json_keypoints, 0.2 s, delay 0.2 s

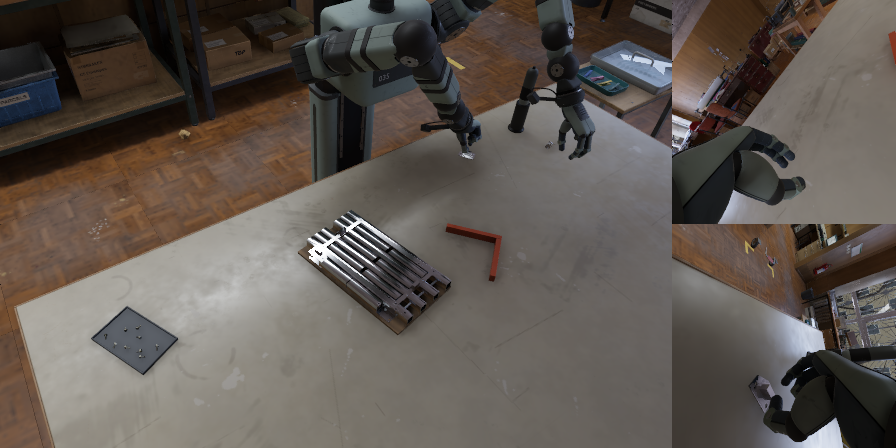R 296 162 22, 30 16 -94, -47 88 0, 8, tips 14 25 91, 15 54 92, 5 36 62, -9 33 55. L 537 234 142, -1 0 -100, -100 -1 1, 22, tips 12 -22 104, 19 -56 106, 5 -57 105, -8 -34 55. Base. Camera 1092 -823 939, -58 39 -71, 55 84 1
{"right": {"points": [259.4, 142.6, 134.9, 302.5, 149.7, 22.3, 289.3, 174.4, 22.2], "thumb": [14.4, 24.7, 90.9], "index": [14.6, 54.3, 91.7], "middle": [5.3, 36.3, 61.9], "ring": [-8.7, 33.5, 55.2]}, "left": {"points": [537.7, 234.1, 261.8, 516.0, 233.5, 142.0, 557.5, 233.8, 141.7], "thumb": [12.4, -22.3, 104.5], "index": [19.4, -56.3, 105.8], "middle": [4.9, -56.5, 104.9], "ring": [-8.5, -33.7, 55.1]}, "base": [0.0, 0.0, 0.000]}

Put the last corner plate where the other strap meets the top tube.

{"right": {"points": [263.2, 144.3, 115.8, 306.6, 151.3, 3.3, 293.5, 176.0, 3.2], "thumb": [14.5, 24.8, 90.9], "index": [14.7, 54.2, 91.7], "middle": [5.3, 36.7, 61.7], "ring": [-8.7, 33.5, 55.3]}, "left": {"points": [537.7, 234.1, 261.4, 515.8, 233.6, 141.6, 557.9, 233.9, 141.3], "thumb": [12.2, -22.3, 104.5], "middle": [4.9, -56.6, 104.9], "ring": [-8.5, -33.7, 55.2]}, "base": [0.0, -0.1, 0.000]}
